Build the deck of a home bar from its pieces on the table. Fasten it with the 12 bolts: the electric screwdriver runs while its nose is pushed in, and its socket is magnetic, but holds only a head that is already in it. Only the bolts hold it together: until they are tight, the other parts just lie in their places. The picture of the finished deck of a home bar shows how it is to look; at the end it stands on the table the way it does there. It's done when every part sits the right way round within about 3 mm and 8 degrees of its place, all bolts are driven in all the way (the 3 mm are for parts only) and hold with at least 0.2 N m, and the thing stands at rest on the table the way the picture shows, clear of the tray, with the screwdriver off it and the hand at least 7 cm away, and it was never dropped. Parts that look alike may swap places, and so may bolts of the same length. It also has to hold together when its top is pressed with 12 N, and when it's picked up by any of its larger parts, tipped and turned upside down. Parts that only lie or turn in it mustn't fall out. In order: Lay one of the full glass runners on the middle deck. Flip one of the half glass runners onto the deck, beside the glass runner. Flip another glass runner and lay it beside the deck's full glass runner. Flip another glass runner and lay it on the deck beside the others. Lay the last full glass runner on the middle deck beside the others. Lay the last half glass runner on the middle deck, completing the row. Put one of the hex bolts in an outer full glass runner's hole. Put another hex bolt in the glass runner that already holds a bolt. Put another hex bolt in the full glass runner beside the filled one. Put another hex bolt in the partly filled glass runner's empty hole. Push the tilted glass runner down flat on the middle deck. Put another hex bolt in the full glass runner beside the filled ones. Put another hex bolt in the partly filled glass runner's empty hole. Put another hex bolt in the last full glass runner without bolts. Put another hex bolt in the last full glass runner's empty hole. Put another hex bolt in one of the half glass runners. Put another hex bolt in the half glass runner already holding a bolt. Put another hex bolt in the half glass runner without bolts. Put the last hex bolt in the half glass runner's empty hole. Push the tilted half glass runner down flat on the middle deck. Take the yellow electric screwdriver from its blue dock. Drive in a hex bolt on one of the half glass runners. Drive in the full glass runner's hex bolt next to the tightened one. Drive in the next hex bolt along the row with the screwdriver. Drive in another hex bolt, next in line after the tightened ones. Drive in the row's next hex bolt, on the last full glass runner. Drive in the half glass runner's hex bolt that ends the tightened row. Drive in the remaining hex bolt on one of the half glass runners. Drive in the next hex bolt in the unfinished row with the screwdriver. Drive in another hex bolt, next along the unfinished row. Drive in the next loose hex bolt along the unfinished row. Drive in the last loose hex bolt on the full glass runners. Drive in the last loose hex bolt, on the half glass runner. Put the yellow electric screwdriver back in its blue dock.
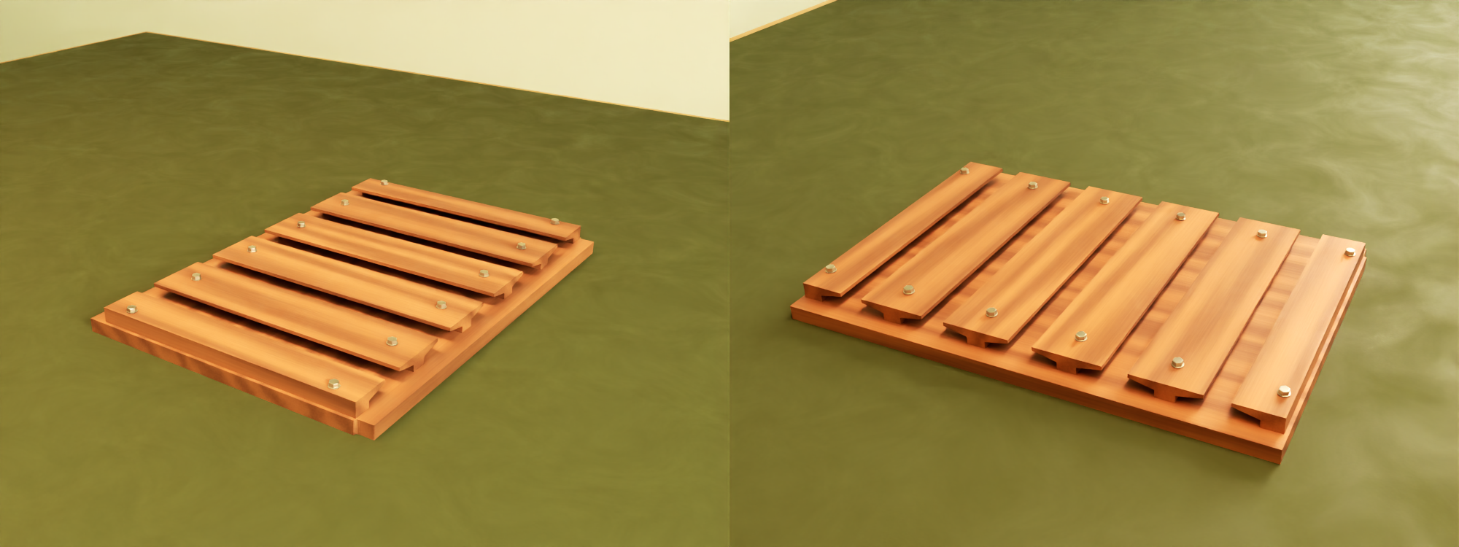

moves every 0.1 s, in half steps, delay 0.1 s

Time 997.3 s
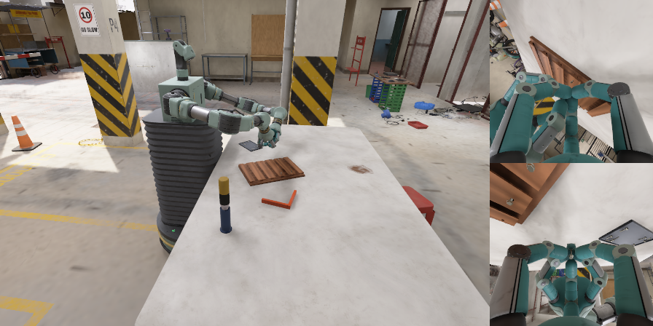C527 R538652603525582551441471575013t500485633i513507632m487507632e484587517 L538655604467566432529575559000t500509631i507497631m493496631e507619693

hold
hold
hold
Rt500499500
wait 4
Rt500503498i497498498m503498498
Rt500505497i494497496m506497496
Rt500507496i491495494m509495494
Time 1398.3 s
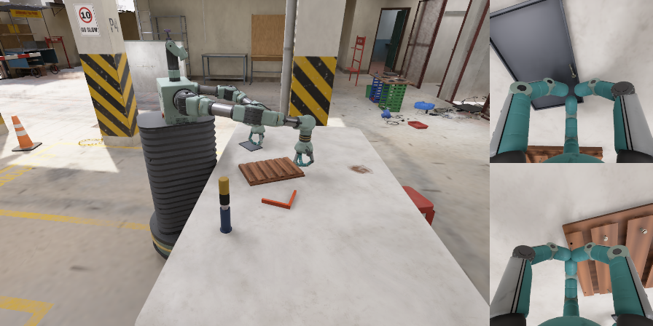C527 R578660551500600500410500544001t500491632i508504630m494503630e510585534 L522669642500600500563500578012t500514633i512493633m488493632e474594692

hold
hold
hold
Rt500502499m503499499
hold
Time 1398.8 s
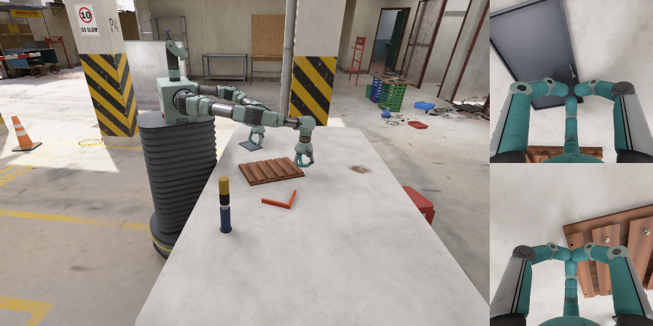C527 R578661552500600500410500544001t500491632i507504631m493503631e510585535 L522669642500600500563500578012t500514633i512493633m488493632e474594692

hold
Ri496498496
hold
R494498500
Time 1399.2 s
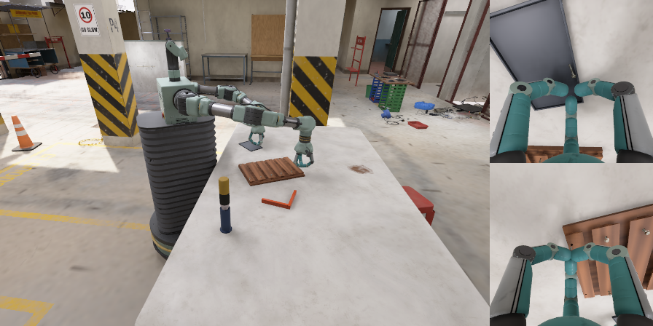C527 R578661552500600500410500544000t500491632i507504631m493503631e510585535 L522669642500600500563500578012t500514633i512493633m488493632e474594692

R494504502
R494508502
R494510502m502500499
R496506502
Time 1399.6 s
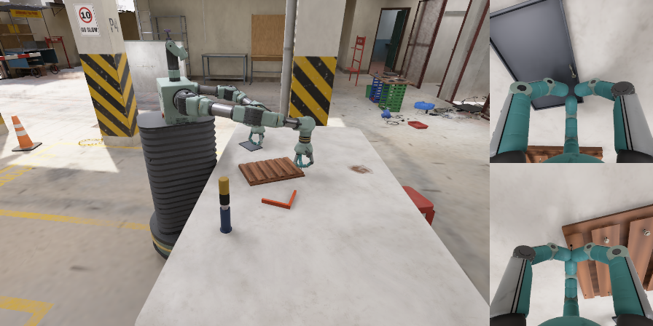C527 R577662551500600500410500544000t500491632i507504631m493503631e510586534 L522669642500600500563500578012t500514633i512493633m488493632e474594692

R496502502
hold
hold
hold
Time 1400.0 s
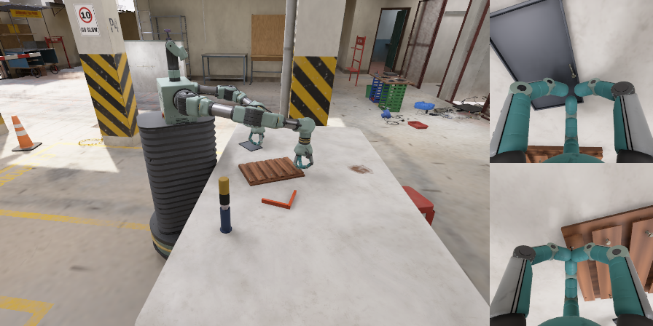C527 R577664552500600500410500544000t500491632i507504630m493503631e510587535 L522669642500600500563500578012t500514633i512493633m488493632e474594692

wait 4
R496498502
R496502502
R496504502
hold
hold
